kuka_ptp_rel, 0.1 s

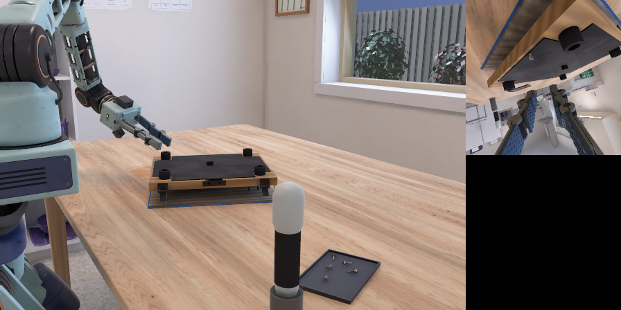R joints -65 58 -1 89 -46 87 -21, 382 261 128, 42 -81 -41, 90 43 8, 26. Torso joints 344. Base. Camera -43 -867 375, 48 84 -24, 87 -50 -1

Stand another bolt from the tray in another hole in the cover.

PTP_REL {A1 1.82, A2 -3.57, A3 -0.79, A4 4.58, A5 -0.51, A6 -4.20, A7 2.43}
